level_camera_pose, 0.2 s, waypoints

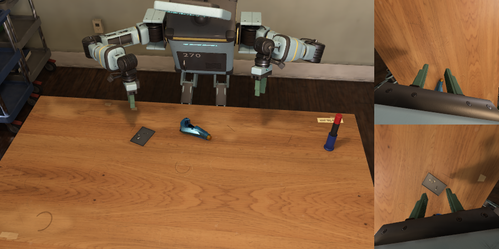R -303 1212 1430, -2 98 -20, -31 18 93, 46. L 295 1124 1382, -3 94 -35, -60 -30 -74, 40. Base. Camera 2157, -2 69 72, 100 3 0
R424803608498598480469518593046 L574781595497594465440470426040 B500500500

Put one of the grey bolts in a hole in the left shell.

R423815604499599487485513598046 L574781595497594466440470425040
